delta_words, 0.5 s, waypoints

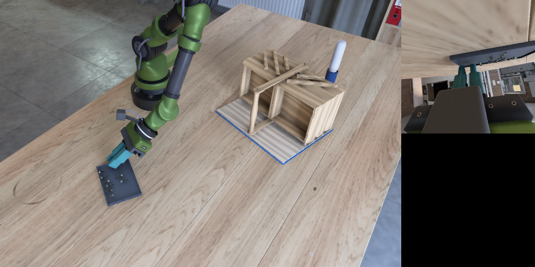R -250 746 660, -71 62 -33, 42 0 -91, 10. Camera 1533, 0 69 72, 100 -1 0

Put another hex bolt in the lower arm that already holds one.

R right 2 down 1 near 3
